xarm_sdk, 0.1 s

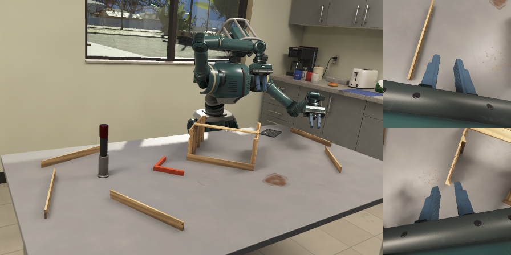R 486 -181 331, 36 -10 -93, -25 -97 0, 26. L 612 133 141, 59 -51 -62, -65 -76 0, 25. Base. Camera 1710 -1431 589, -79 55 -28, 55 83 8
right.set_servo_cartesian([486.5, -181.4, 330.7, 179.9, -22.0, -14.6])
right.set_gripper_position(198)
left.set_servo_cartesian([611.8, 132.7, 141.3, 179.9, -51.7, -40.8])
left.set_gripper_position(197)
base.move(0.0, 0.0, 0.0)

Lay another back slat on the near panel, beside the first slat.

right.set_servo_cartesian([486.5, -181.4, 330.6, 179.9, -22.0, -14.6])
left.set_servo_cartesian([636.9, 155.7, 113.3, 179.9, -51.7, -40.7])
base.move(0.0, -0.1, 0.0)
